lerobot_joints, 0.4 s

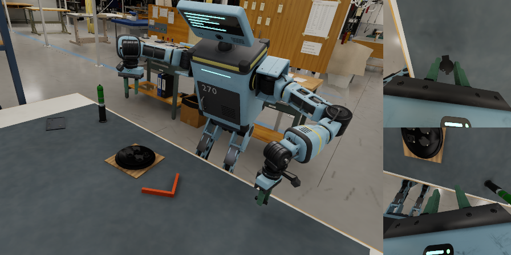R joints 125 60 -87 114 100 -99 26, 444 -295 1043, -1 0 -100, 49 -87 -1, 38. L joints 89 73 -80 100 80 -77 107, 452 452 827, 0 0 -100, 98 -18 0, 33. Torso joints 426. Base. Camera 1191 592 1466, -73 -50 -47, -60 79 10
{"right_j1.pos": 125.2, "right_j2.pos": 60.2, "right_j3.pos": -86.6, "right_j4.pos": 113.9, "right_j5.pos": 100.4, "right_j6.pos": -99.3, "right_j7.pos": 25.7, "right_grip.pos": 34, "left_j1.pos": 88.5, "left_j2.pos": 73.2, "left_j3.pos": -79.6, "left_j4.pos": 99.8, "left_j5.pos": 80.0, "left_j6.pos": -76.7, "left_j7.pos": 106.8, "left_grip.pos": 30, "t1.pos": 425.8, "forward.pos": 0.0, "left.pos": 0.0, "turn_left.pos": 0.0}

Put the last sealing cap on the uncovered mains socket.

{"right_j1.pos": 125.3, "right_j2.pos": 60.2, "right_j3.pos": -86.6, "right_j4.pos": 113.9, "right_j5.pos": 100.5, "right_j6.pos": -99.3, "right_j7.pos": 25.7, "right_grip.pos": 34, "left_j1.pos": 92.6, "left_j2.pos": 74.8, "left_j3.pos": -75.6, "left_j4.pos": 102.2, "left_j5.pos": 83.2, "left_j6.pos": -84.5, "left_j7.pos": 106.7, "left_grip.pos": 0, "t1.pos": 425.9, "forward.pos": 0.0, "left.pos": 0.0, "turn_left.pos": 0.0}
